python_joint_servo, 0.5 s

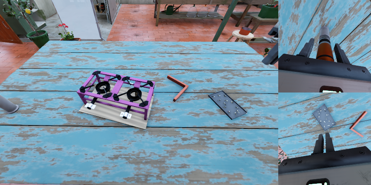R joints 82 68 -59 87 85 -114 18, 437 -432 251, 0 -1 -100, 1 100 -1, 8. L joints 70 78 -63 64 83 -95 -83, 404 602 145, 0 0 -100, 93 38 0, 60. Torso joints 357. Base. Head 0 50. Camera 117 0 466, 64 0 -77, 0 -100 0
right.servo_j([1.437, 1.179, -1.023, 1.516, 1.486, -1.993, 0.306])
right.gripper.move(0.008)
left.servo_j([1.219, 1.354, -1.094, 1.114, 1.447, -1.657, -1.446])
left.gripper.move(0.060)
torso.move(0.357)
base.move(0.000, 0.000, 0.000)
head.move(-0.001, 0.871)

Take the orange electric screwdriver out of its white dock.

right.servo_j([1.450, 1.174, -1.020, 1.510, 1.486, -2.007, 0.305])
right.gripper.move(0.009)
left.servo_j([1.207, 1.351, -1.053, 1.113, 1.430, -1.683, -1.448])
left.gripper.move(0.024)
torso.move(0.352)
